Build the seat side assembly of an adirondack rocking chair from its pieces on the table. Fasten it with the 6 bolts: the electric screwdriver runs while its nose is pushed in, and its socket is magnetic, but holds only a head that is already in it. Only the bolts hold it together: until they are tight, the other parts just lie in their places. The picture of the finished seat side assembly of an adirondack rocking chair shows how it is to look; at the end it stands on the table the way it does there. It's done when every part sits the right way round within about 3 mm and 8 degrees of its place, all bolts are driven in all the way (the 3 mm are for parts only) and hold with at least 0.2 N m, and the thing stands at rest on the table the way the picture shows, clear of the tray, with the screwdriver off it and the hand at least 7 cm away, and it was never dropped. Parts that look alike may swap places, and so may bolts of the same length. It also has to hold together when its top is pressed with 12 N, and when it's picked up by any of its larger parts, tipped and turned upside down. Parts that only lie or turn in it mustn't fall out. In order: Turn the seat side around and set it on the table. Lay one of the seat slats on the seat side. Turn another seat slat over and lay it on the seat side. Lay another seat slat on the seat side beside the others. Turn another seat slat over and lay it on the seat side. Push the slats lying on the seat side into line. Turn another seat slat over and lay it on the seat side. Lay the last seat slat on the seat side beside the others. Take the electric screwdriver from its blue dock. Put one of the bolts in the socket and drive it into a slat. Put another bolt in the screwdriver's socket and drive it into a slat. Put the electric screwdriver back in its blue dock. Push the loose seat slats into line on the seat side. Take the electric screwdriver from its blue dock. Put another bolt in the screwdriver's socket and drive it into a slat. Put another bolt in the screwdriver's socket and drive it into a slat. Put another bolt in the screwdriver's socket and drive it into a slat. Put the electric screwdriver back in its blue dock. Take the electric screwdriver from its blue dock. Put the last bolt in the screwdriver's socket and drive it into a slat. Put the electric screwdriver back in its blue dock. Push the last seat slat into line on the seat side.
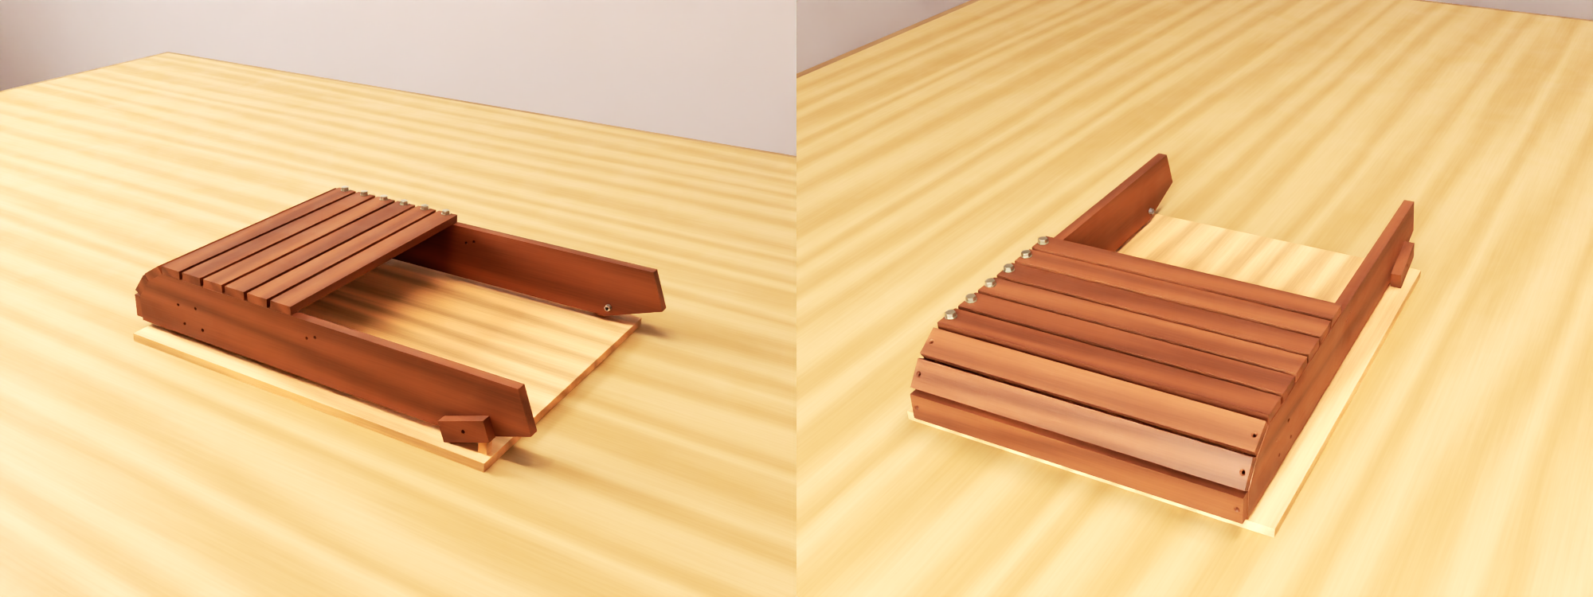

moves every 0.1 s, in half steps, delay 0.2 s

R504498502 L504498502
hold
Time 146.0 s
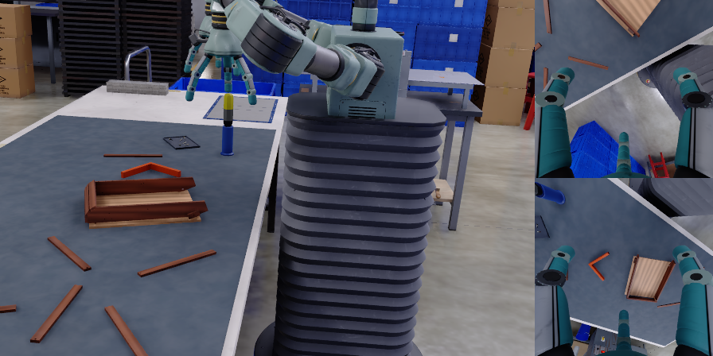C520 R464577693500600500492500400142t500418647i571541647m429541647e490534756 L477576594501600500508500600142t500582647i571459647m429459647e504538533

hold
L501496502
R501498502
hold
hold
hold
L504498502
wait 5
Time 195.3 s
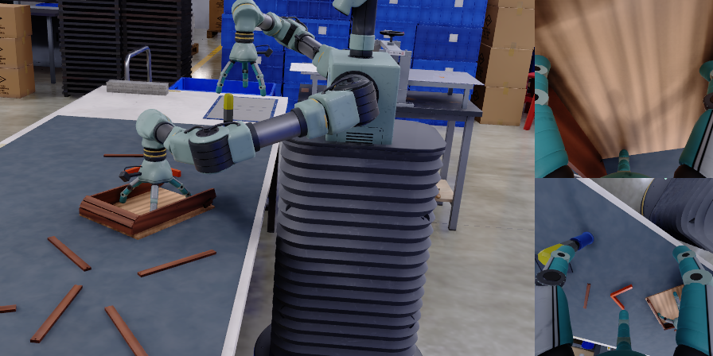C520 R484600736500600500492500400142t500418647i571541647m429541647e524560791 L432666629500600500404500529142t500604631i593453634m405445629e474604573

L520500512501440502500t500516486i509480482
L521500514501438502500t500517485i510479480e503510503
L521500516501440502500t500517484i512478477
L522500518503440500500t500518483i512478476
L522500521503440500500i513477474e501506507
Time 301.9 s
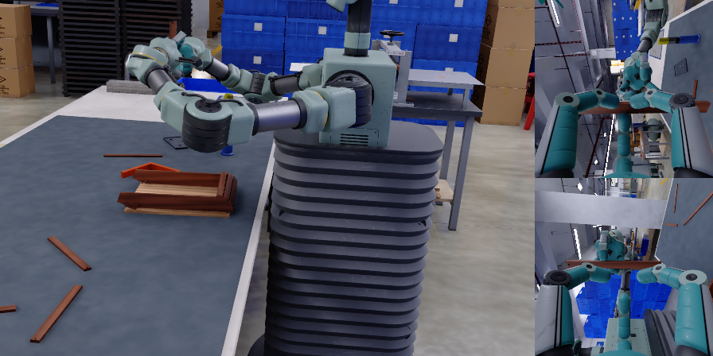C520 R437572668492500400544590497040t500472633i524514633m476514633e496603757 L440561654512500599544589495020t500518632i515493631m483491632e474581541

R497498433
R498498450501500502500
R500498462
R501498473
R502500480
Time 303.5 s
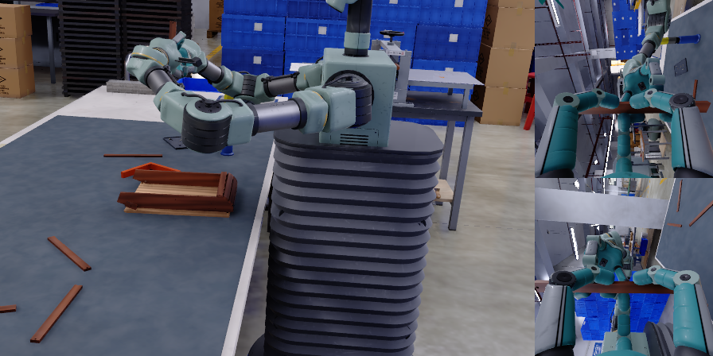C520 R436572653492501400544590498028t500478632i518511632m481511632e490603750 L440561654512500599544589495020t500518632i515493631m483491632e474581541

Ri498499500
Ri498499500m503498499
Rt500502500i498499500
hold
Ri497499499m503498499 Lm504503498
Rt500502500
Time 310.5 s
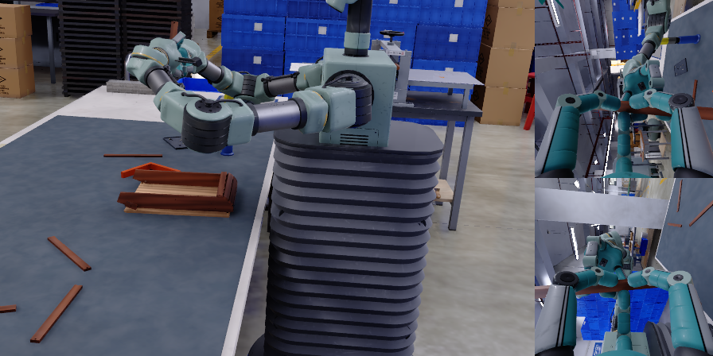C520 R436572653493501400544590498018t500482632i514507631m484509632e490603750 L440561654512500599544589495017t500517632i512493630m484491633e474581541

hold
hold
Lt500499500i500500501
Lt500504500i506497501m496498500
Rt500501499 Lt500504501i506496502m497498500
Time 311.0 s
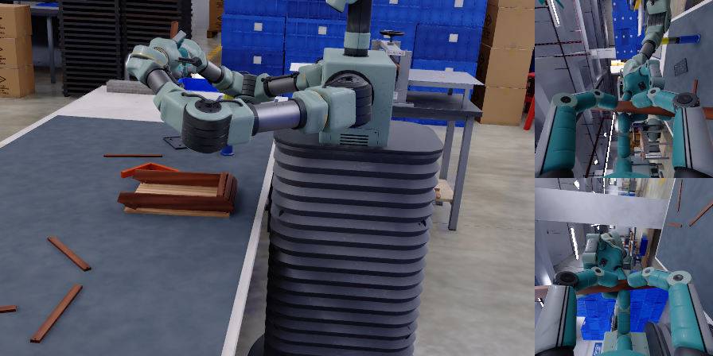C520 R436572653492501400544590498018t500483632i514507631m484509633e490603750 L440561654512500599544589495025t500521632i515491630m481489633e474581541

Li507496502
hold
Lt500501500
Lt500499500i500501500
L502496496t500502500i502499500m498499500
L501496489
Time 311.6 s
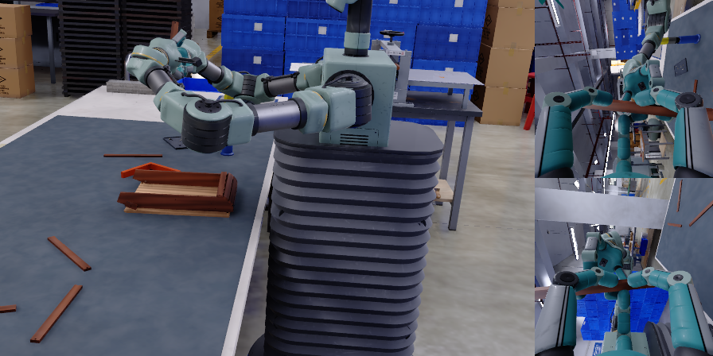C520 R436572653492501400544590498018t500483631i514507631m484509633e490603750 L440561654512500599544589495035t500525633i522487633m478487633e474581541

L497496471
L495496453
L493498434t500501500
L491498422
Rt500501500 L490498418
L491496422
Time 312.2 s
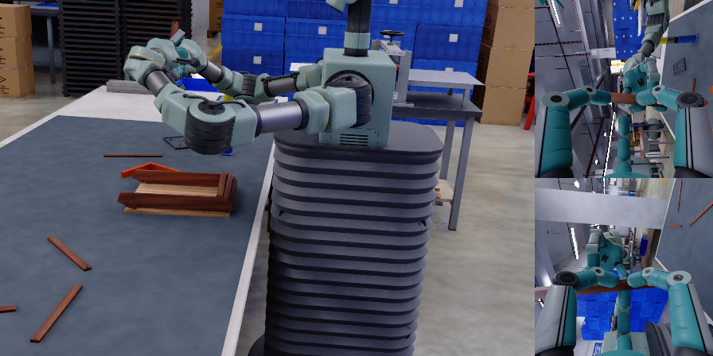C520 R436572653492501400544590498018t500483631i514507631m484509633e490603750 L439561646512500599544589495039t500528633i524486633m476486633e477581536

L494496435
L497496451
R503496500 L500498472
L501498486
hold
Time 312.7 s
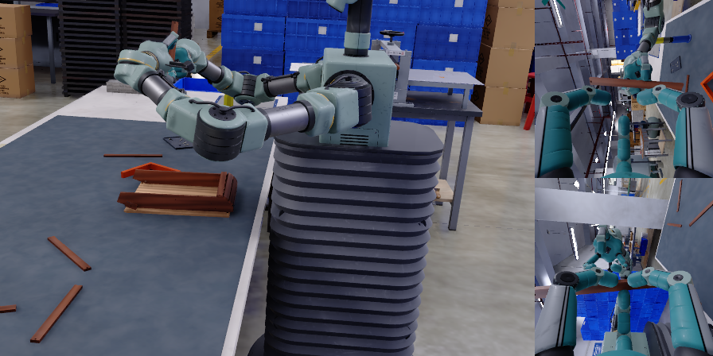C520 R436572653492501400544590498018t500483632i514507631m484509633e490603750 L437561633511500599544589495040t500528633i524486633m476486633e482582530

Rm505497497
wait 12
R506502501504500499500 L506500495496500501500
R508510501509496495500 L513504487488500502500
R514526501519492492500i497501499 L523514471477500503500
R521542504531488488500 L533526455463500505500
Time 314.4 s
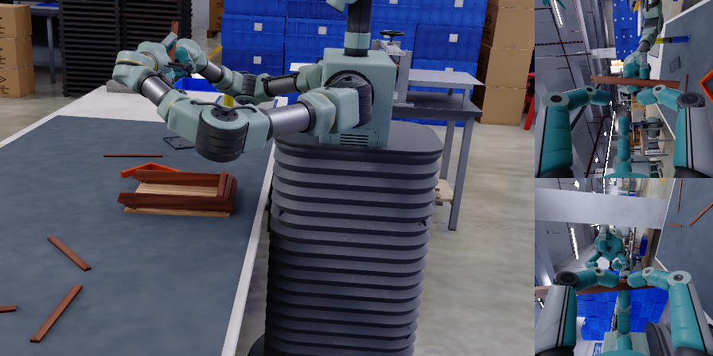C520 R436572652492502400544590499018t500483632i514507631m484509633e490603750 L437561631512501599544589494040t500528633i524486633m476486633e482581529

R529560507546482483500 L542536435447500507500
R539574510557478482500 L549546421432500509500
R544584510568476479500 L553552410422500509500
R547592511572478478500 L554558408418500510500
R547594511574480476500 L554562405418500510500
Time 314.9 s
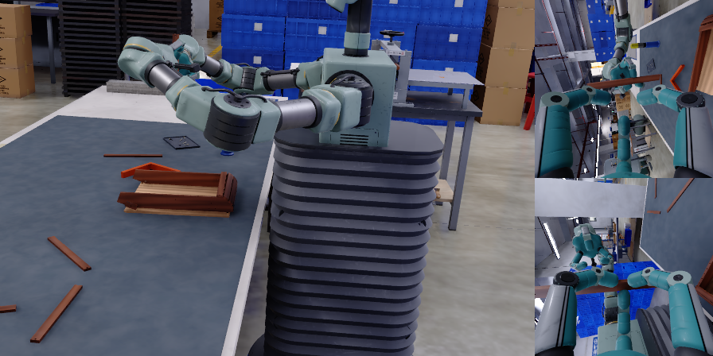C520 R441583653504528404551582526018t500483632i514507631m484509633e488593752 L444569621511531595541585467040t500528633i524486633m476486633e490570521

R544596510575480478500 L555562406416500511500
R546596509576480480500 L555562406415500510500
R545598508577482481500 L553560410415500510500
R546600506579482483500t500503499i499499499 L555562412417500508500
R547600503579484483500m502497499 L556562413418500510500
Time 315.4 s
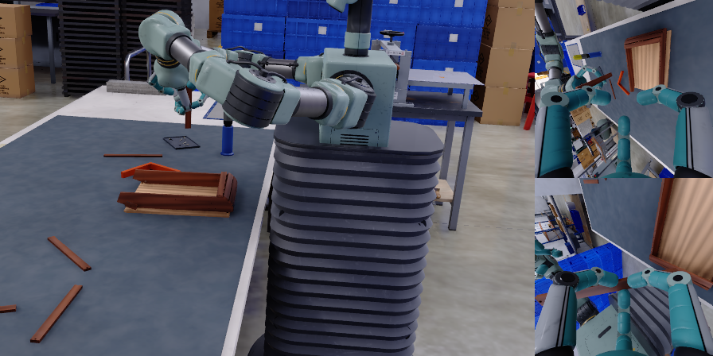C520 R450604656523568430554550567016t500482632i511508631m486509632e482579746 L454583601507577564536557427040t500528633i524486633m476486633e499558516

R548600502578484485500 L554560418421500510500
R550600501578486488500i499499500m502496499 L549556424428500510500
R548594502575486491500t500504498 L541546436441500507500
R542584502566488493500 L532532451455500505500
R532568502553490496500m502495498 L522518470471500503500
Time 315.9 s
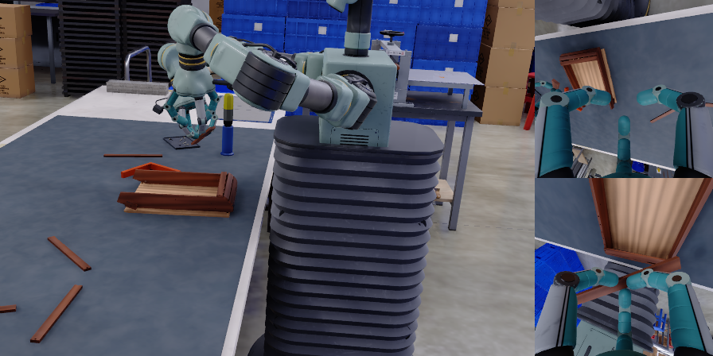C520 R460625657537590477549503587015t500483632i511506630m487509632e474571729 L464596583502599516535515407040t500528633i524486633m476486633e502551516

R523548502540494499500
R514530504526496500500
Rt500503498 L504498502
hold
hold
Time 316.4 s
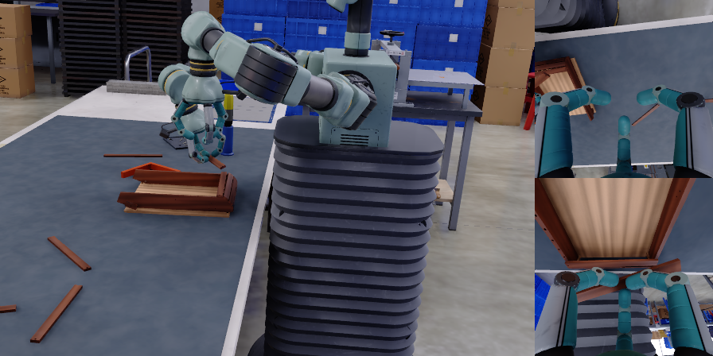C520 R465637658540591508544473586014t500483633i510506630m486509633e470569716 L467599577500600500534500406040t500528633i524486633m476486633e502549517

hold
hold
hold
Rm502495498
hold
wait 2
